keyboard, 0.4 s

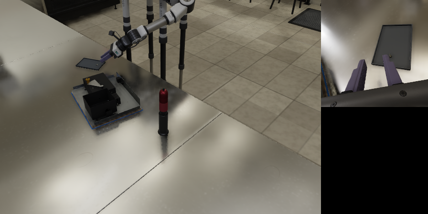R -330 790 1371, -82 56 -10, -8 6 100, 32. Base. Camera 856, 0 64 77, 100 0 0

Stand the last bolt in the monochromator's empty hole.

> a23 f26 w29 i2 q2 j8
